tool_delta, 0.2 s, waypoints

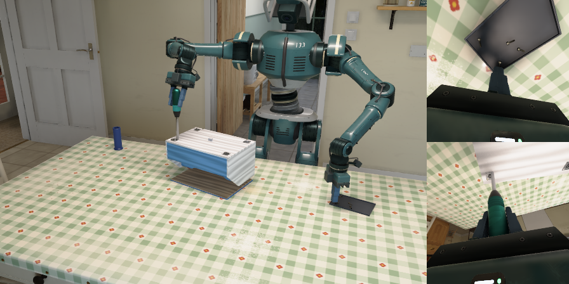R -151 414 1487, -21 89 -39, 88 0 -47, 34. L 457 730 1281, 0 100 0, 12 0 -99, 0. Base. Camera 757, 0 36 93, 100 0 0

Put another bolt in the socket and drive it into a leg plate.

R503500505500501500467 L500500499500499500500 B500500500
